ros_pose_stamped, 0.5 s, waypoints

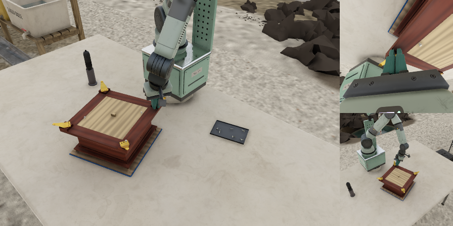R 283 152 925, -13 -28 -95, 90 -43 0, 6. Camera 862 762 1583, -56 -52 -64, -68 73 0
pose: {position: {x: 0.2834, y: 0.1522, z: 0.9252}, orientation: {x: 0.835, y: 0.528, z: -0.131, w: 0.082}}
gripper: {position: 0.0060}

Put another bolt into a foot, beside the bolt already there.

pose: {position: {x: 0.2839, y: 0.1525, z: 0.9262}, orientation: {x: 0.837, y: 0.525, z: -0.132, w: 0.081}}
gripper: {position: 0.0210}
